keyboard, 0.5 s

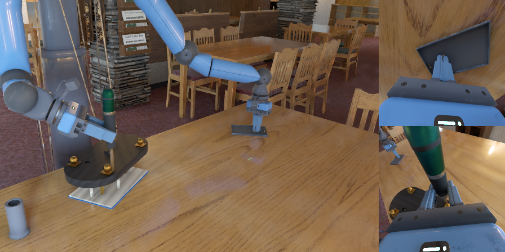R -191 361 806, 87 46 16, 18 -1 -98, 30. L 305 558 1347, 0 100 -1, -81 1 58, 2. Base. Camera 573, 1 38 92, 100 -3 0

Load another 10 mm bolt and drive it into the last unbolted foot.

R> r14 x29 L> x2
